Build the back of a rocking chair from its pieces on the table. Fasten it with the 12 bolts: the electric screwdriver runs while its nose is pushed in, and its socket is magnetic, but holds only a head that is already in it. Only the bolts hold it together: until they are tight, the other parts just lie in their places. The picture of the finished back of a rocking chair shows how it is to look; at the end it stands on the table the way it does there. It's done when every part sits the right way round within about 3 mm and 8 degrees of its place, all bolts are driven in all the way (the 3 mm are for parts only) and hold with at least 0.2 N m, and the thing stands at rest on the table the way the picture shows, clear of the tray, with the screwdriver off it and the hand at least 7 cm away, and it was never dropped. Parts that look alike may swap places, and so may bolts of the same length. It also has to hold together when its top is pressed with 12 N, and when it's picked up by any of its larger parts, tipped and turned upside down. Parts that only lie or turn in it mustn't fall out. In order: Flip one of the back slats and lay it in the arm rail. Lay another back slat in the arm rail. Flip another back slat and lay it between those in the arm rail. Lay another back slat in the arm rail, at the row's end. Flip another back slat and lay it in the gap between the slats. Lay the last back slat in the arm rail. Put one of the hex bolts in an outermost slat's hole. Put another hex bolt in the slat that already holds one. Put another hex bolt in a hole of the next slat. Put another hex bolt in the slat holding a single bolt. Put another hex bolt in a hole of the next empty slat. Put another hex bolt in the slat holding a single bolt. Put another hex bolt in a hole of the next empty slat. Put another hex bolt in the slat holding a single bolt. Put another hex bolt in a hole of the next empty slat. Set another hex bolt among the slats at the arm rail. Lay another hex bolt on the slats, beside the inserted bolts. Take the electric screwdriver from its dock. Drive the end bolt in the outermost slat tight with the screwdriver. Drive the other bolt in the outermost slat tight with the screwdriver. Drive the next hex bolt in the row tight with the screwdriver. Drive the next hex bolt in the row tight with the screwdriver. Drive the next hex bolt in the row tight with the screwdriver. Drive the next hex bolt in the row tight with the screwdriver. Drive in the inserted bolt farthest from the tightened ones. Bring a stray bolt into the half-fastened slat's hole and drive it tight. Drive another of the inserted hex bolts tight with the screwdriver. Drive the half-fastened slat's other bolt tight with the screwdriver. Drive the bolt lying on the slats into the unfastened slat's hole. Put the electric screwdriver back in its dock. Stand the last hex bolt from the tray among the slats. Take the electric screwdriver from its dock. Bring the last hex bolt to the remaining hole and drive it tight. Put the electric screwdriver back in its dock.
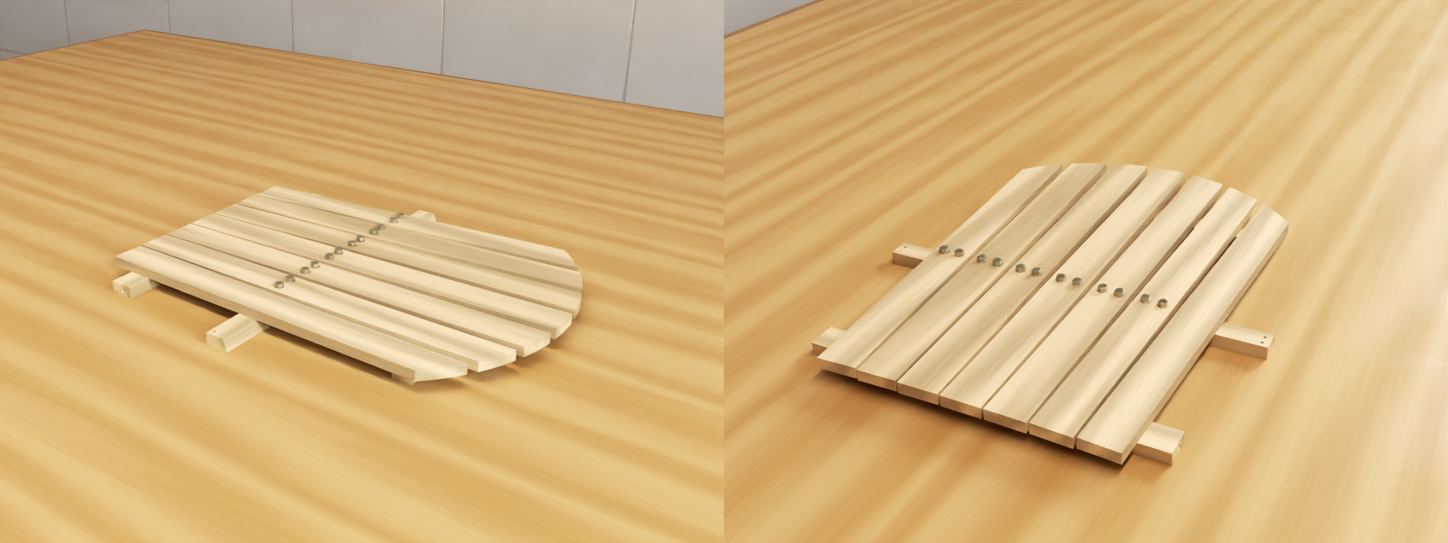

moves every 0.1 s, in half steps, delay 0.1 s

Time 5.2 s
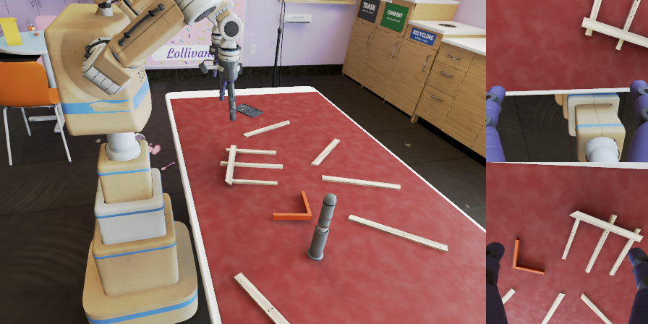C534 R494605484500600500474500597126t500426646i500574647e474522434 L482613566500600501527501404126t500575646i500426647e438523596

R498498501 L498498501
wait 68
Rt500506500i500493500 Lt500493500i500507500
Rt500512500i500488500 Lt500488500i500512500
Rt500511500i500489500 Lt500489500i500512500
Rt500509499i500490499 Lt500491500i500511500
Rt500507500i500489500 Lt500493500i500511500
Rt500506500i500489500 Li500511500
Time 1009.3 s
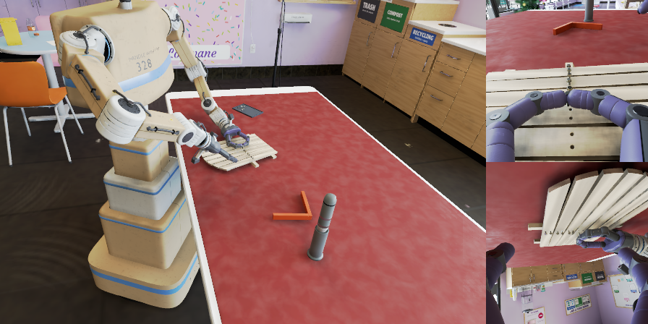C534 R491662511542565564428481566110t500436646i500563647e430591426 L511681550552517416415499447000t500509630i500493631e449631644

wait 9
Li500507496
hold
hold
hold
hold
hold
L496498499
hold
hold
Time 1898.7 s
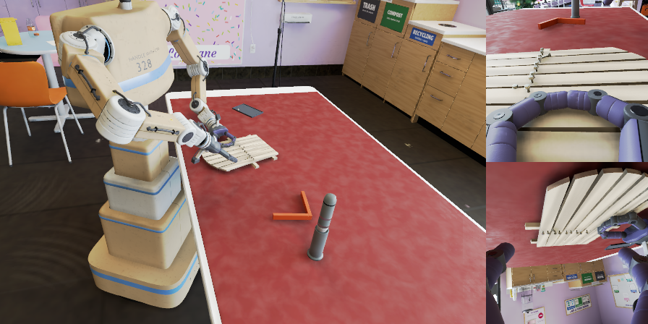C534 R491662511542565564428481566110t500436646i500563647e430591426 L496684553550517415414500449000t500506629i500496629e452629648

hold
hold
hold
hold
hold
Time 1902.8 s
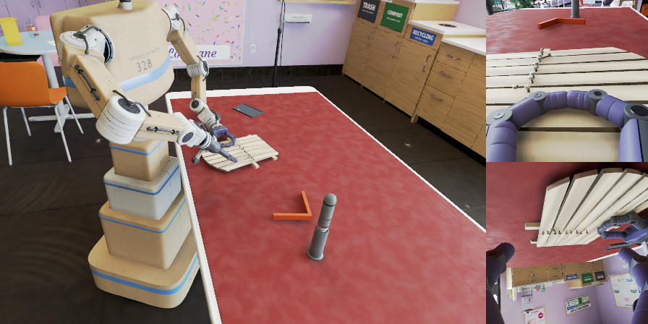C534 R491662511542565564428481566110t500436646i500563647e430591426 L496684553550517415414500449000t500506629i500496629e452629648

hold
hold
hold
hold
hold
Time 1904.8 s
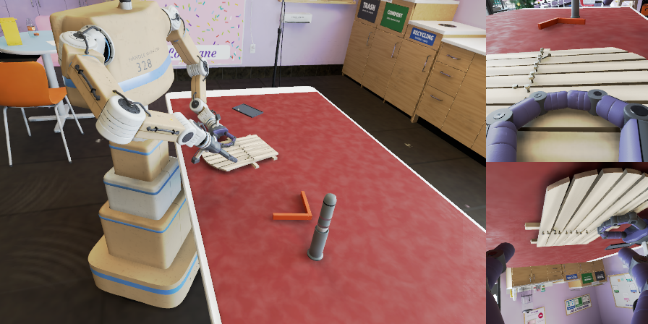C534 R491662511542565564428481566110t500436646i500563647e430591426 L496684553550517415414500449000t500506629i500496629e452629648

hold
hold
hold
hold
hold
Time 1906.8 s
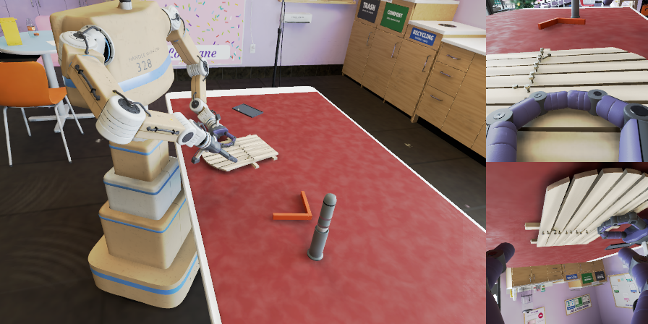C534 R491662511542565564428481566110t500436646i500563647e430591426 L496684553550517415414500449000t500506629i500496629e452629648

hold
hold
hold
hold
hold
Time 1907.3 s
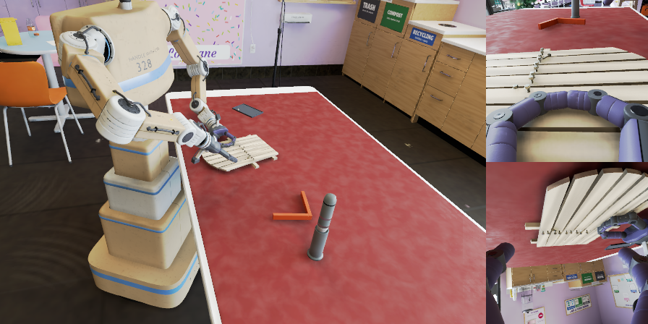C534 R491662511542565564428481566110t500436646i500563647e430591426 L496684553550517415414500449000t500506629i500496629e452629648

hold
hold
hold
hold
hold
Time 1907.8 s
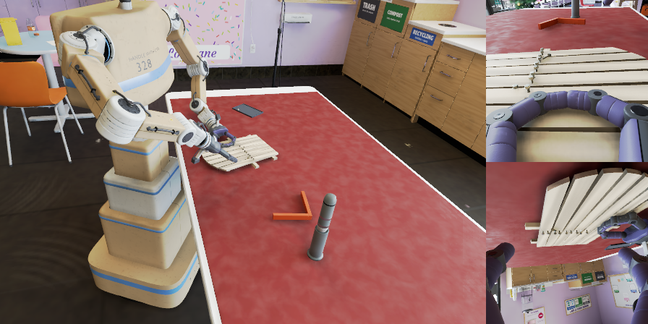C534 R491662511542565564428481566110t500436646i500563647e430591426 L496684553550517415414500449000t500506629i500496629e452629648

hold
hold
hold
hold
hold
hold
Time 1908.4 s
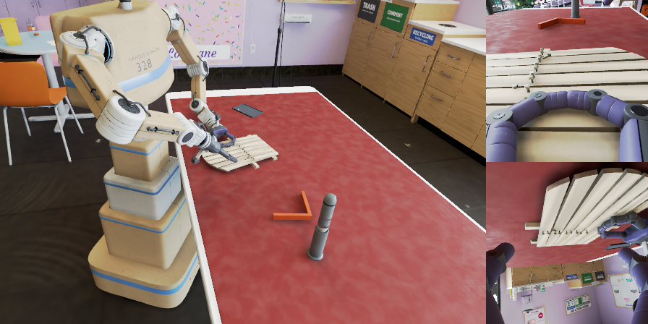C534 R491662511542565564428481566110t500436646i500563647e430591426 L496684553550517415414500449000t500506629i500496629e452629648

hold
hold
hold
hold
hold
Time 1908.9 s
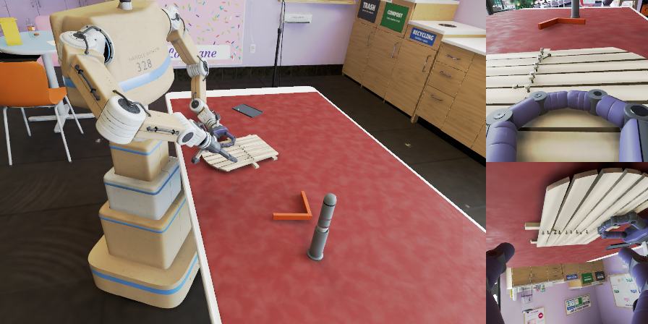C534 R491662511542565564428481566110t500436646i500563647e430591426 L496684553550517415414500449000t500506629i500496629e452629648

hold
hold
hold
hold
hold
hold
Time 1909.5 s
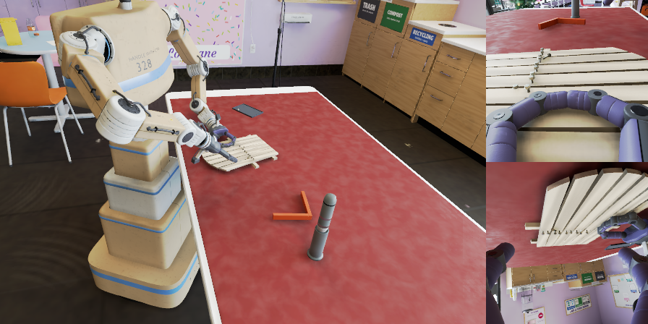C534 R491662511542565564428481566110t500436646i500563647e430591426 L496684553550517415414500449000t500506629i500496629e452629648

hold
hold
hold
hold
hold
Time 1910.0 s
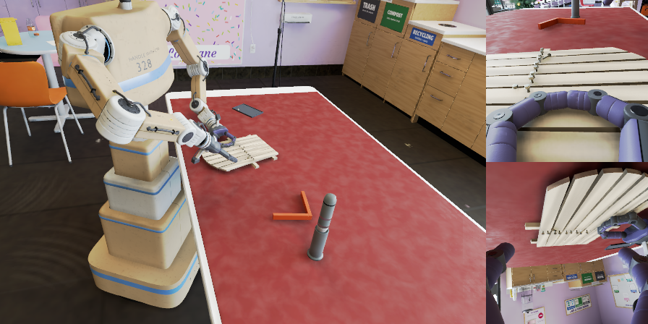C534 R491662511542565564428481566110t500436646i500563647e430591426 L496684553550517415414500449000t500506629i500496629e452629648

hold
hold
hold
hold
hold
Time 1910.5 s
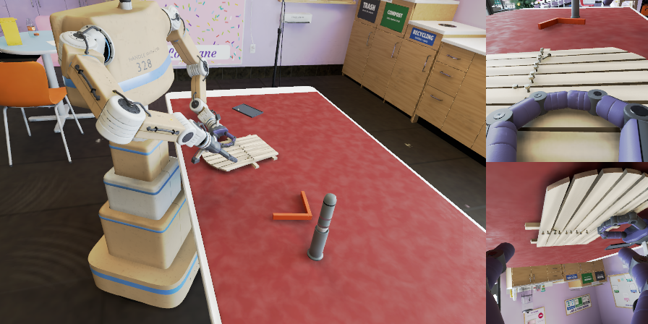C534 R491662511542565564428481566110t500436646i500563647e430591426 L496684553550517415414500449000t500506629i500496629e452629648

hold
hold
hold
hold
hold
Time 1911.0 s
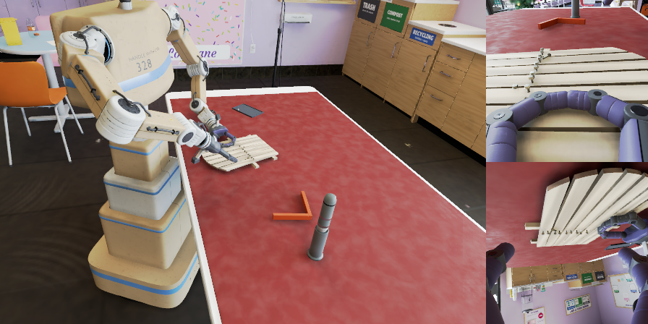C534 R491662511542565564428481566110t500436646i500563647e430591426 L496684553550517415414500449000t500506629i500496629e452629648

hold
hold
hold
hold
hold
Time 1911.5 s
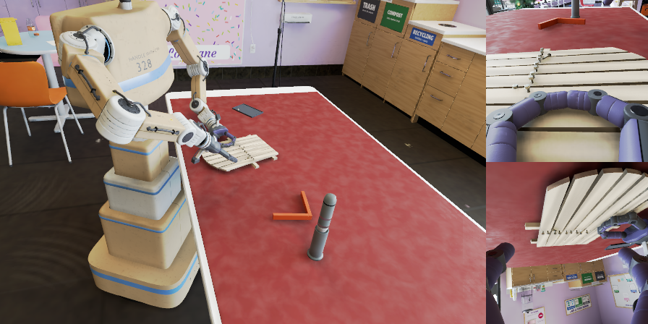C534 R491662511542565564428481566110t500436646i500563647e430591426 L496684553550517415414500449000t500506629i500496629e452629648

hold
hold
hold
hold
hold
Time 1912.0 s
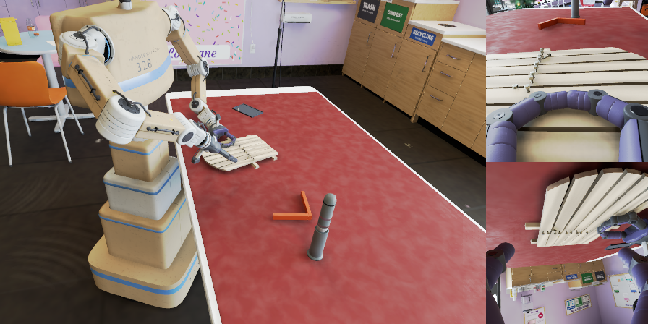C534 R491662511542565564428481566110t500436646i500563647e430591426 L496684553550517415414500449000t500506629i500496629e452629648

hold
hold
hold
hold
hold
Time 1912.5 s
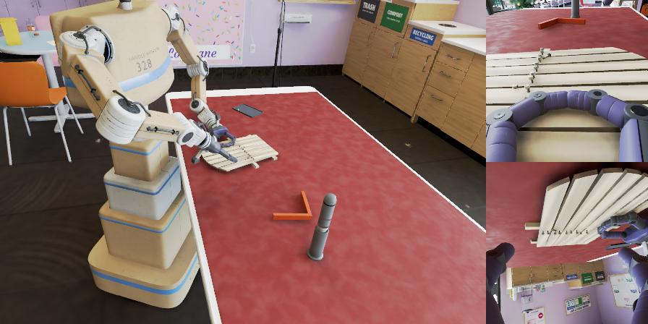C534 R491662511542565564428481566110t500436646i500563647e430591426 L496684553550517415414500449000t500506629i500496629e452629648

hold
hold
hold
hold
hold
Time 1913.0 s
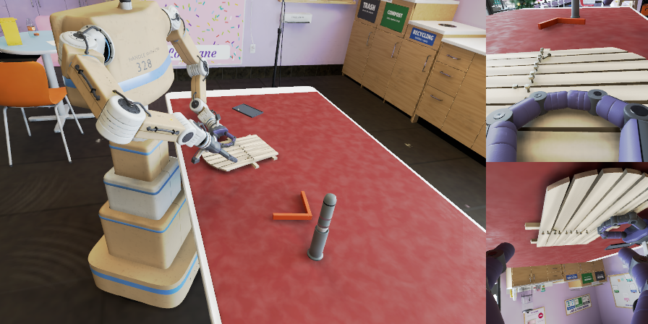C534 R491662511542565564428481566110t500436646i500563647e430591426 L496684553550517415414500449000t500506629i500496629e452629648

hold
hold
hold
hold
hold
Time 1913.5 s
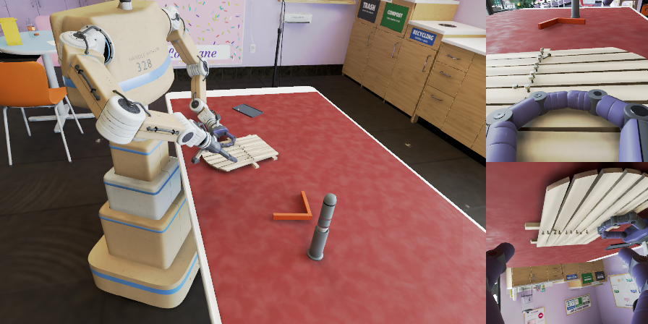C534 R491662511542565564428481566110t500436646i500563647e430591426 L496684553550517415414500449000t500506629i500496629e452629648

hold
hold
hold
hold
hold
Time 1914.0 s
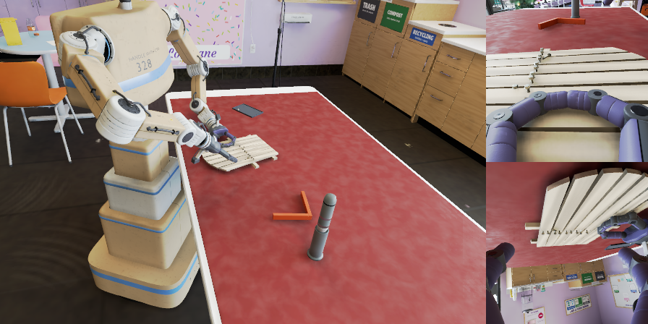C534 R491662511542565564428481566110t500436646i500563647e430591426 L496684553550517415414500449000t500506629i500496629e452629648

hold
hold
hold
hold
hold
hold
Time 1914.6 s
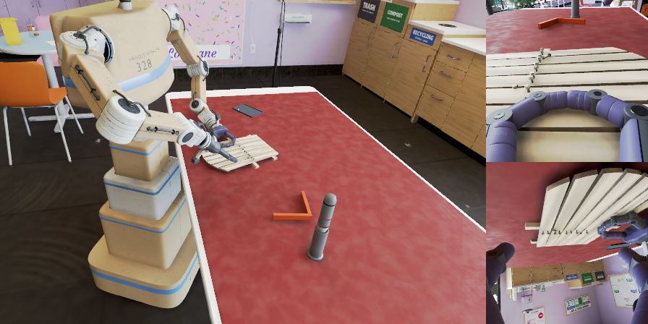C534 R491662511542565564428481566110t500436646i500563647e430591426 L496684553550517415414500449000t500506629i500496629e452629648

hold
hold
hold
hold
hold
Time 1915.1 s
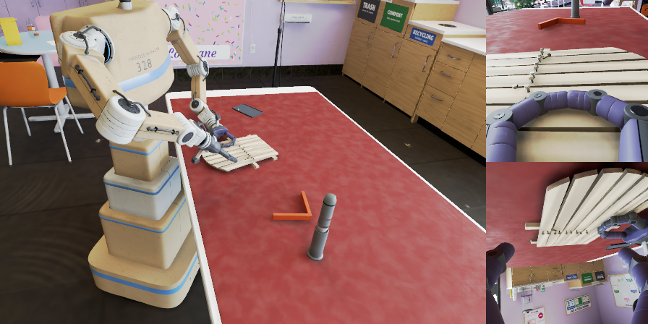C534 R491662511542565564428481566110t500436646i500563647e430591426 L496684553550517415414500449000t500506629i500496629e452629648

hold
hold
hold
hold
hold
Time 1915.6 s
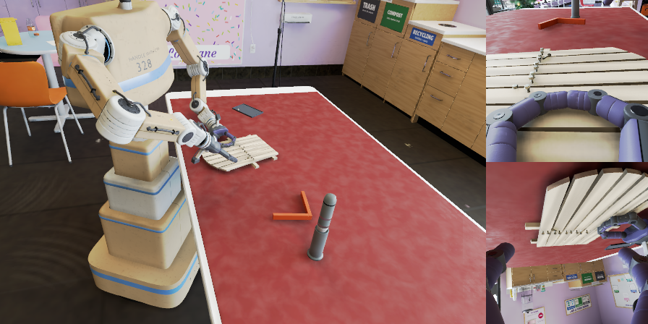C534 R491662511542565564428481566110t500436646i500563647e430591426 L496684553550517415414500449000t500506629i500496629e452629648

hold
hold
hold
hold
hold
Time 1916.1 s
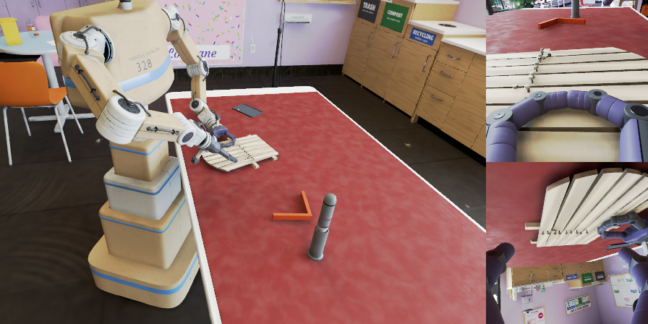C534 R491662511542565564428481566110t500436646i500563647e430591426 L496684553550517415414500449000t500506629i500496629e452629648

hold
hold
hold
hold
hold
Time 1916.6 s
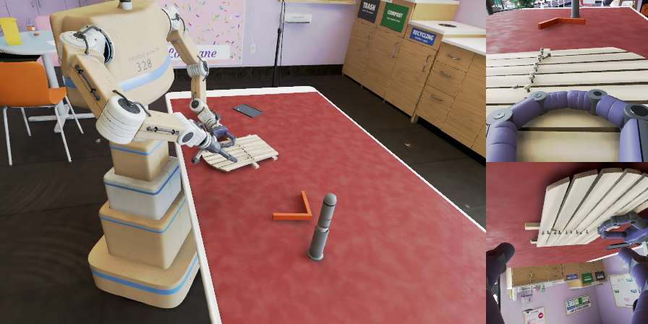C534 R491662511542565564428481566110t500436646i500563647e430591426 L496684553550517415414500449000t500506629i500496629e452629648

hold
hold
hold
hold
hold
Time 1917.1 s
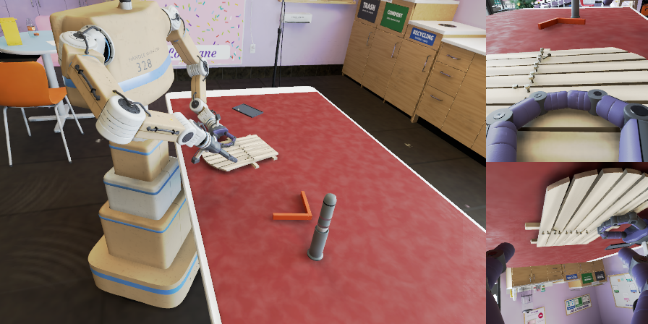C534 R491662511542565564428481566110t500436646i500563647e430591426 L496684553550517415414500449000t500506629i500496629e452629648

hold
hold
hold
hold
hold
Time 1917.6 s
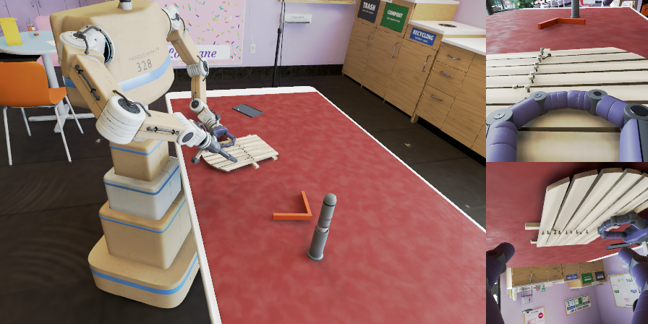C534 R491662511542565564428481566110t500436646i500563647e430591426 L496684553550517415414500449000t500506629i500496629e452629648

hold
hold
hold
hold
hold
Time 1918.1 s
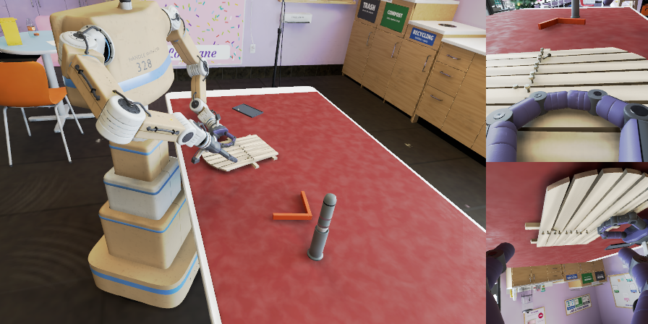C534 R491662511542565564428481566110t500436646i500563647e430591426 L496684553550517415414500449000t500506629i500496629e452629648

hold
hold
hold
hold
hold
hold
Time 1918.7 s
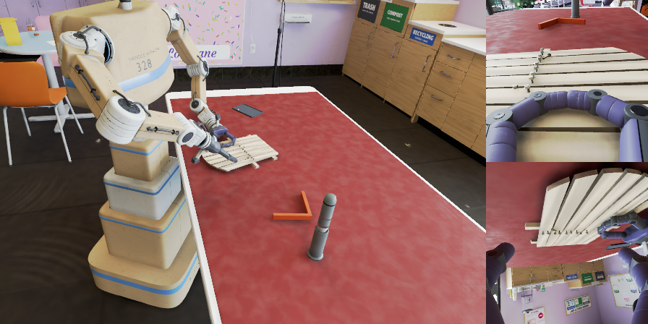C534 R491662511542565564428481566110t500436646i500563647e430591426 L496684553550517415414500449000t500506629i500496629e452629648

hold
hold
hold
hold
hold
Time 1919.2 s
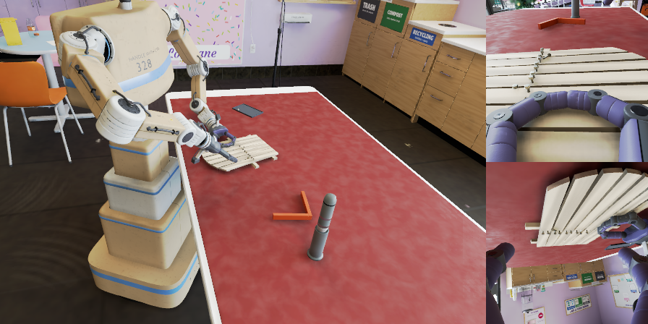C534 R491662511542565564428481566110t500436646i500563647e430591426 L496684553550517415414500449000t500506629i500496629e452629648

hold
hold
hold
hold
hold
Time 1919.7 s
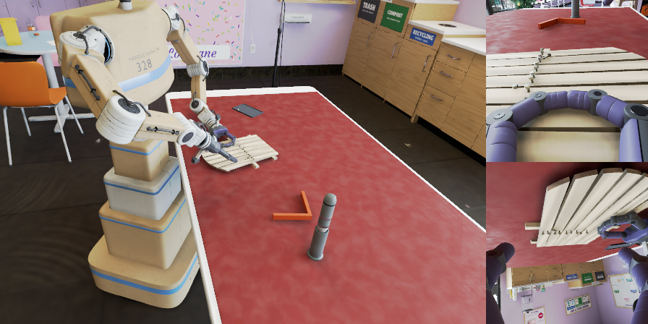C534 R491662511542565564428481566110t500436646i500563647e430591426 L496684553550517415414500449000t500506629i500496629e452629648

hold
hold
hold
hold
hold
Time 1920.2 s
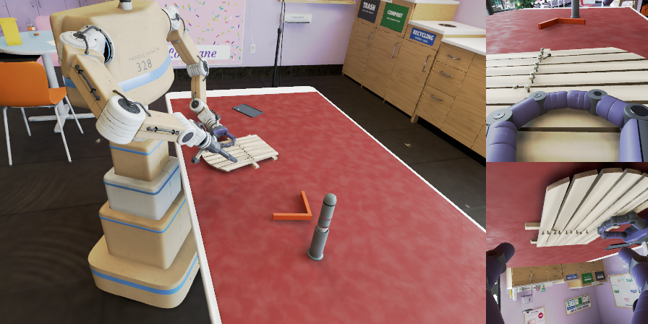C534 R491662511542565564428481566110t500436646i500563647e430591426 L496684553550517415414500449000t500506629i500496629e452629648

hold
hold
hold
hold
hold
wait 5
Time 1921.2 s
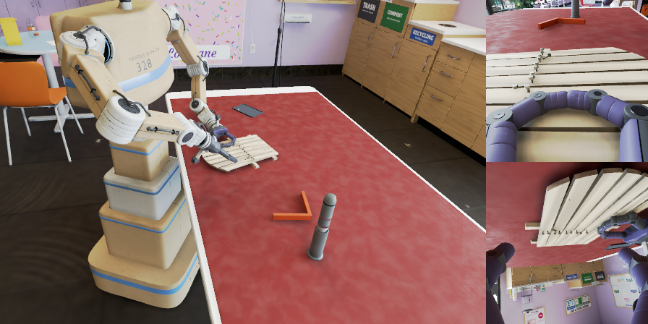C534 R491662511542565564428481566110t500436646i500563647e430591426 L496684553550517415414500449000t500506629i500496629e452629648

hold
hold
hold
hold
hold
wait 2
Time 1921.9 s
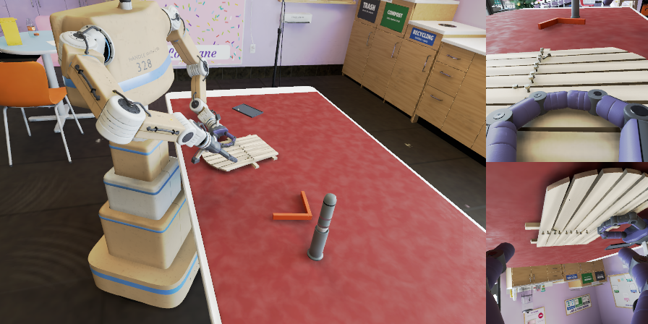C534 R491662511542565564428481566110t500436646i500563647e430591426 L496684553550517415414500449000t500506629i500496629e452629648

hold
hold
hold
hold
hold
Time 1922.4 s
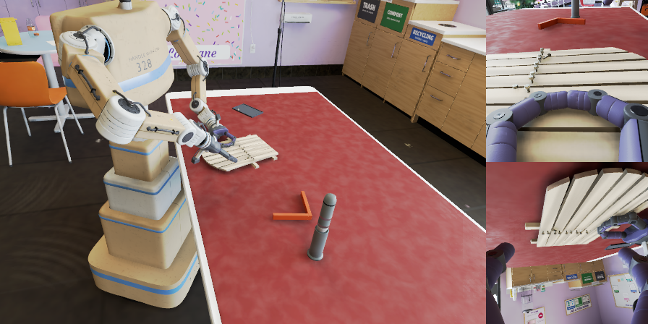C534 R491662511542565564428481566110t500436646i500563647e430591426 L496684553550517415414500449000t500506629i500496629e452629648

hold
hold
hold
hold
hold
hold
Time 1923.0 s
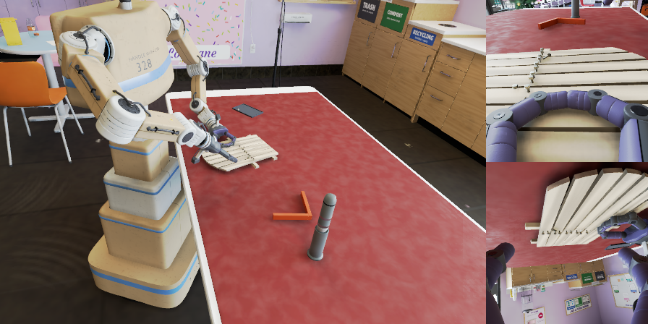C534 R491662511542565564428481566110t500436646i500563647e430591426 L496684553550517415414500449000t500506629i500496629e452629648

hold
hold
hold
hold
L498492500
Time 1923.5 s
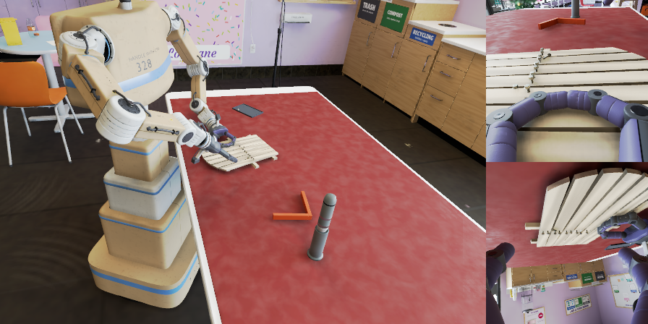C534 R491662511542565564428481566110t500436646i500563647e430591426 L496684553550517415414500449000t500506629i500496629e452629648

L498486500e510494502
L498478500t500499499i500503498
L498472501t500502500i500497500
L498466501t500506501i500493501
L500462502i500492501
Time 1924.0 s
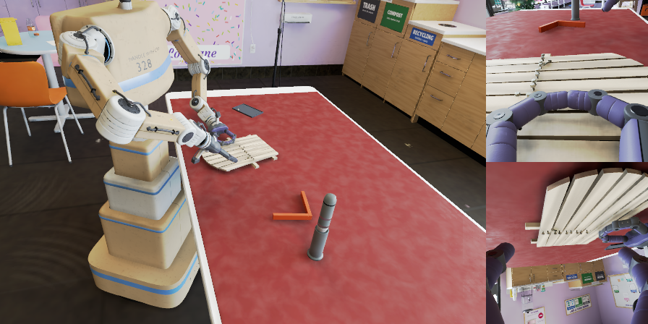C534 R491662511542565564428481566110t500436646i500563647e430591426 L496680553550518415414500449000t500507629i500496629e453627650

L500474500
L500488500i500497501
hold
hold
hold
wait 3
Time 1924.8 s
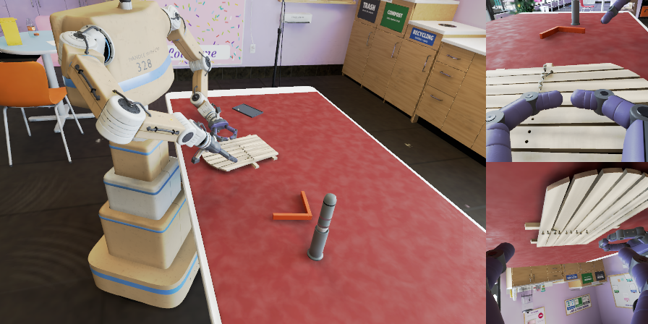C534 R491662511542565564428481566110t500436646i500563647e430591426 L496676553550517415414500449007t500512630i500488631e454625653

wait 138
L498496501
R496490493498502500500 L500490502502500499500
R494480484494502500500 L501480504505500495500
R491462469487506503500 L502466509513502489500
R489446456483508504500 L504454517525502484500
R484432440478510505500 L508446525535504478500e529446538
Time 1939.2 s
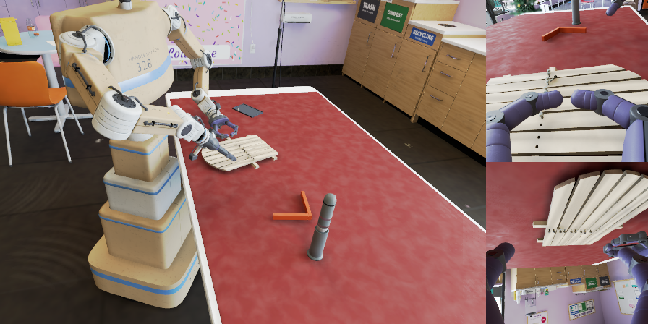C534 R490659507543568560429484569110t500436646i500563647e429587424 L497672554550520416414506450007t500512630i500488631e456622655

R480422431474512506500 L512442528542506473500
R480414425472514505500 L513438530547508471500
R478412424470514505500 L513438532549510471500
R479418427469512507500 L513438532548512473500
R483422428471512507500e491416504 L514438533548514473500
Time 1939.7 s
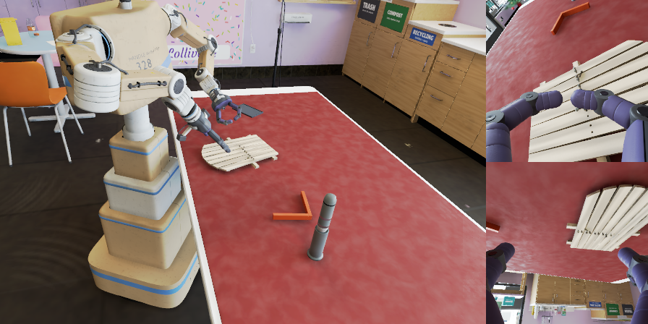C534 R485637487546582535439500579110t500436646i500563647e424568418 L500656563553540425418546467007t500512630i500488631e462607666

R484418426471514507500 L514436533550516475500
R481418427469514507500 L513440532549518477500
R479414429469514507500 L513440530547520479500
R481416429471514507500e481418520 L512446528544520482500
R484422434474512506500e475414525 L512448528543520486500
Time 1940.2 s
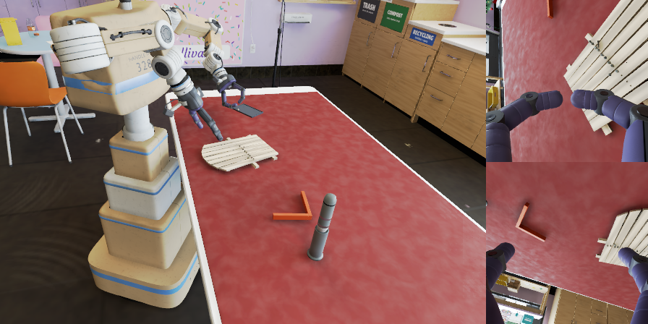C534 R480616467544589508448518584110t500436646i500563647e419548418 L505641572553558438429571506007t500512630i500488631e466589672

R484432440476512506500e477422527 L511448530543520486500
R489448456482508506500e483440527 L513450530544520489500e553422462
R492466473489506503500e488458522 L514454526542520490500e550410457
R496478484491504502500 L515452529543522492500e540394456
L513448530547526493500
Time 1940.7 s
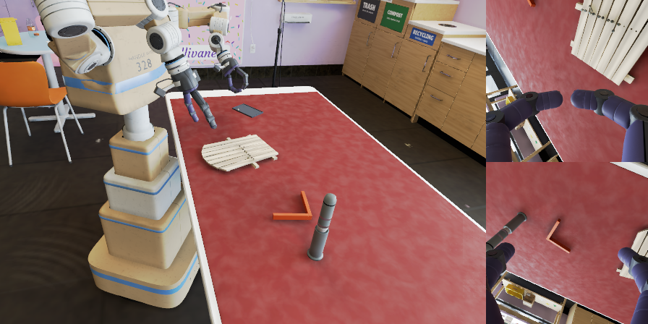C534 R478603454541591490454530584110t500436646i500563647e412531424 L508628580551571452445570545007t500512630i500488631e476570667

L513444532549528494500
L513442530551530494500
L513442528550532496500e503416464
L512442528548534500500e490406465
L512442528545532501500e484408467
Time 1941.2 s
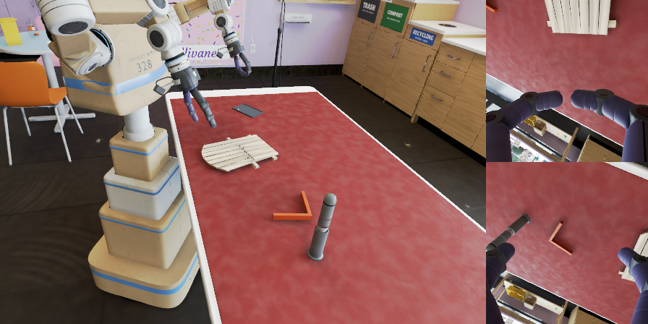C534 R478602454540591489454531583110t500436646i500563647e412530425 L513613589546584473468545584007t500512630i500488631e479548659

L511448523539528502500e482422466
L510456519531524502500e481440470
L506468516522516502500
L501482511512508501500e494476484
R498496501 L499490504506504501500
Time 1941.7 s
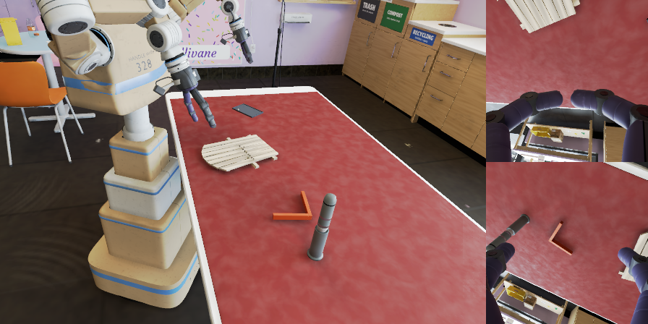C534 R478602454540591489454531583110t500436646i500563647e412529425 L515603594541590488488518598007t500512630i500488631e474530653

hold
hold
hold
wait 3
B503493504
B509481513
